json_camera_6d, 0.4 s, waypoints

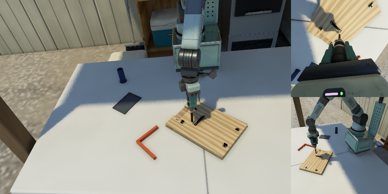R 199 18 1006, 16 73 67, 17 65 -74, 36. Camera 1654, -16 -73 -67
{"arm": {"position": [0.199, 0.018, 1.006], "rotation": [0.972, -0.233, 0.015, 0.167, 0.647, -0.744], "gripper": 0.036}}

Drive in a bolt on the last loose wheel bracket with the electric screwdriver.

{"arm": {"position": [0.147, 0.022, 1.017], "rotation": [0.983, -0.174, -0.053, 0.078, 0.665, -0.743], "gripper": 0.000}}
